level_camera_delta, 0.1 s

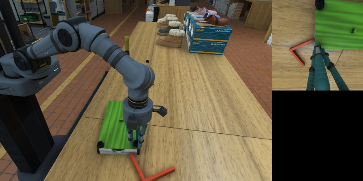R 11 542 430, -1 100 1, -70 -1 72, 23. Base. Camera 610, 1 57 82, 100 -2 0

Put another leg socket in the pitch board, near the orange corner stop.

R500502501499501500477
